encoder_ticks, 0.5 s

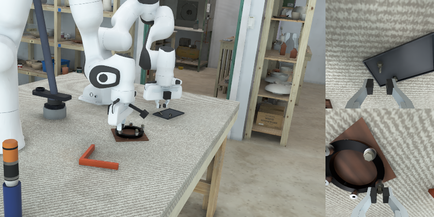R joints 43 16 0 150 2 13 33, 373 -71 53, 0 1 -100, 14 -99 -1, 10. L joints -85 52 72 156 -87 48 -155, 400 309 52, 0 0 -100, 64 77 0, 22. Camera 952 -1217 528, -32 90 -29, 93 36 9
2537,2233,2047,3758,2066,2199,2429,10,1085,2634,2872,3826,1055,2599,281,22

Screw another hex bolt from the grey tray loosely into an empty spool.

2604,2238,1993,3755,2128,2198,2669,26,1085,2634,2872,3826,1055,2599,281,22
